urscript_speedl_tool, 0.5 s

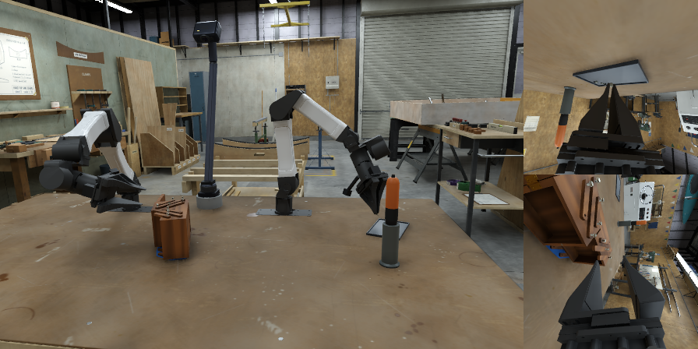R -339 256 962, 95 32 -5, 32 -95 6, 40. L 353 374 1131, 24 75 -61, 95 -5 32, 6. Camera 419, -1 21 98, 100 3 0

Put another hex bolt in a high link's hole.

speedl(in_tool([0.002, 0.003, -0.001, 0.00, 0.00, -0.02]), a=5) # right
rq_move(118) # right
speedl(in_tool([-0.026, -0.196, -0.088, 0.22, 0.21, 0.74]), a=5) # left
rq_move(255) # left
